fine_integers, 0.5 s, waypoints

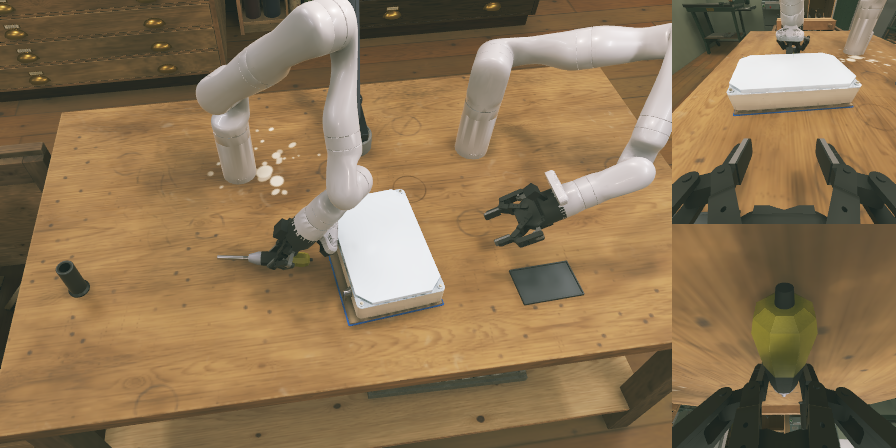R 378 -251 32, -10 -55 -83, 98 -18 0, 32. L 420 266 103, 0 -89 -45, -100 0 0, 70. Camera 1148 -214 1131, -61 8 -79, 14 99 0
37759,-25086,3170,20619,17270,-6376,3234,41962,26603,10283,15453,-15445,9543,7021

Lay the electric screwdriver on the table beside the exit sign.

37702,-25071,2744,20631,17288,-6341,11,41959,26598,10280,15433,-15432,9559,7021
